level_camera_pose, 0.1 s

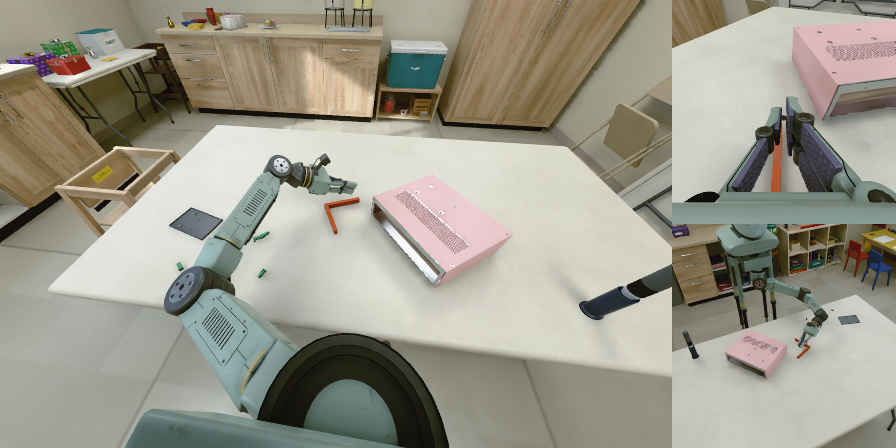R 46 485 593, 86 44 26, 29 0 -96, 5. Base. Camera 576, 0 75 66, 100 0 0
R512621398586544526529500404005 B500500500

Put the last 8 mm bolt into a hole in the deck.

R518611399577559525531500405000
